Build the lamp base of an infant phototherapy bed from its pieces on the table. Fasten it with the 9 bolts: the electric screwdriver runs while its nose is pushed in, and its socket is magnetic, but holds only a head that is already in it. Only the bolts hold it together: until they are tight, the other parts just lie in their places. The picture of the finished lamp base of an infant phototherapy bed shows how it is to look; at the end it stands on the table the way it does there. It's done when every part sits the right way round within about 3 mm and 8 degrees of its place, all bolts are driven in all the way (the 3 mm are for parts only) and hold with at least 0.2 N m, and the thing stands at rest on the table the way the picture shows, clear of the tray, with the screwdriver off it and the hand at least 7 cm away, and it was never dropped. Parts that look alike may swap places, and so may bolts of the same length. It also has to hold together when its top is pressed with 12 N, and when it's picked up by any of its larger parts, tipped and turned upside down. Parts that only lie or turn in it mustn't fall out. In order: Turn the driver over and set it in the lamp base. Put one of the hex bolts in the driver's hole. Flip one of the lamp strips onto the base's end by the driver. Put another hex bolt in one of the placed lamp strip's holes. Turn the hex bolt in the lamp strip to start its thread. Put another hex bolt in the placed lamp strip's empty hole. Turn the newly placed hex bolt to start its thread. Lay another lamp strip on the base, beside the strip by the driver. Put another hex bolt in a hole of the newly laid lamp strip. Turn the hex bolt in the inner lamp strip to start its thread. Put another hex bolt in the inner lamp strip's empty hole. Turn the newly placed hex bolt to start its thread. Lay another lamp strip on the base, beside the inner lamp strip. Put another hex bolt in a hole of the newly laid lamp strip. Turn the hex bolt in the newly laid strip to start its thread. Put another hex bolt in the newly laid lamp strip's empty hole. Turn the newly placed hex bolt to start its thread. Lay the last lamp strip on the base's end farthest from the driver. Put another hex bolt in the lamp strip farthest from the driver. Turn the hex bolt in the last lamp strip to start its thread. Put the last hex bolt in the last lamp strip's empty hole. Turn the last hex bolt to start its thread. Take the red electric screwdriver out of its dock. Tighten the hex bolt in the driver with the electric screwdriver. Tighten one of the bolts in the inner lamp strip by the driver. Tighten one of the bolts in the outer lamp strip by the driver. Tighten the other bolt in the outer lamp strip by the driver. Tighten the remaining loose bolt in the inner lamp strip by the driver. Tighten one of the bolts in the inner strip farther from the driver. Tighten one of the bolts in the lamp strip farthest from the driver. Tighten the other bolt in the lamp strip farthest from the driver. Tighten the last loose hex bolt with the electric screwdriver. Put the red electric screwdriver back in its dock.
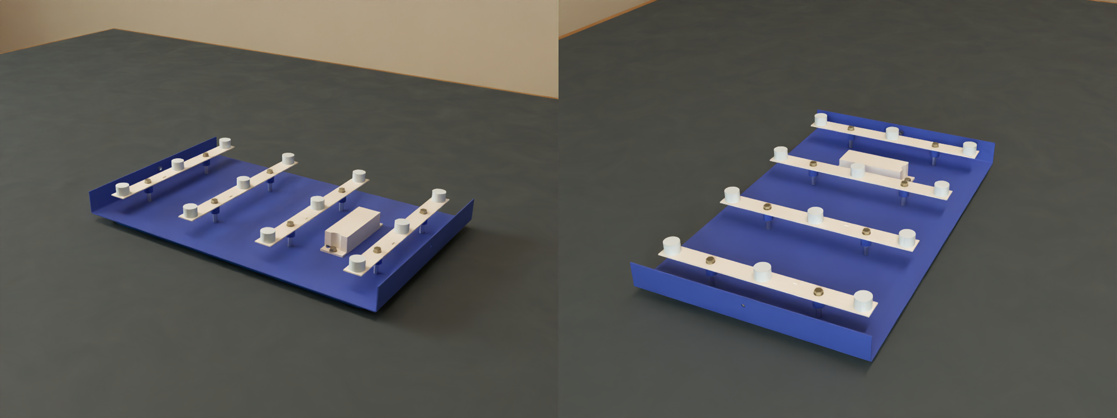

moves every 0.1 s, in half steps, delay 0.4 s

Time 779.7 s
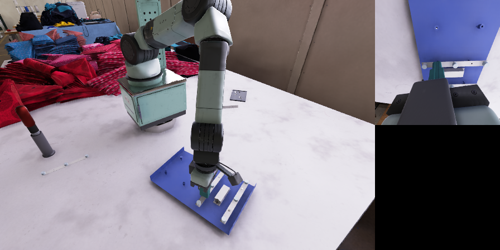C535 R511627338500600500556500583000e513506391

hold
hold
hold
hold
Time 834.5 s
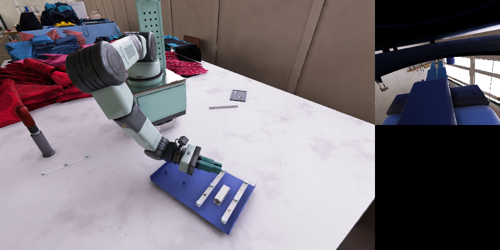C535 R526620357594518470530500595006e447533359

hold
hold
hold
hold
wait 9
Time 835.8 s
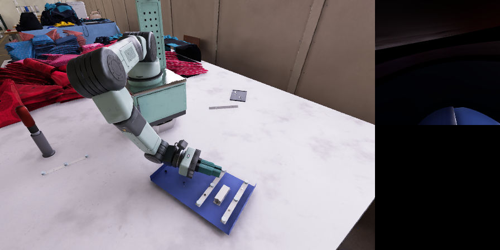C535 R526622356594517470530500595006e447535359

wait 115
R500502498
R500504498
hold
hold
hold
hold
hold
hold
hold
hold
hold
hold
hold
hold
hold
hold
hold
hold
hold
hold
hold
hold
hold
hold
hold
hold
hold
hold
hold
hold
hold
hold
hold
hold
hold
hold
hold
hold
hold
hold
hold
hold
hold
hold
hold
hold
hold
hold
hold
hold
hold
hold
hold
hold
hold
hold
hold
hold
hold
hold
hold
hold
hold
hold
hold
hold
hold
hold
hold
hold
hold
hold
hold
hold
hold
hold
hold
hold
hold
R500500498
hold
hold
hold
hold
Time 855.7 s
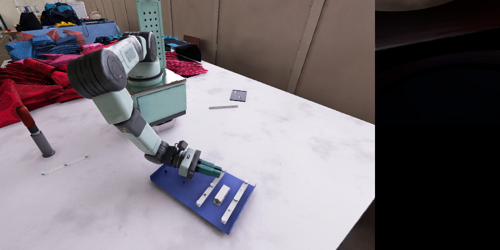C535 R526622356594517470530500595006e447536359

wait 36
R500504500
R500506500
hold
R500502500
R500504500
hold
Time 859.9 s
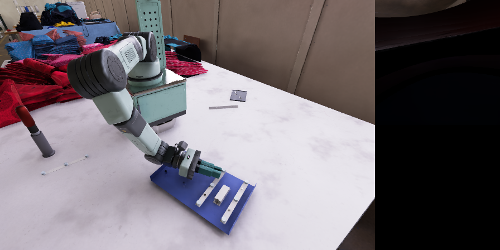C535 R526623355594517470530500595006e447536359

R500504502
hold
hold
hold
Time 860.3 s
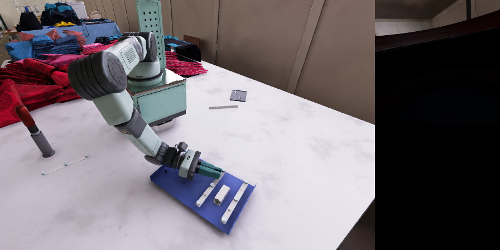C535 R526624355594517470530500595006e447537359

hold
hold
Re458514503
hold
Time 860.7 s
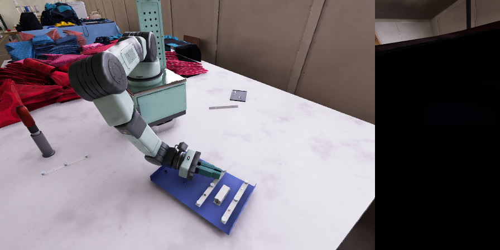C535 R526624355594517470530500595006e447537359

hold
hold
hold
hold
hold
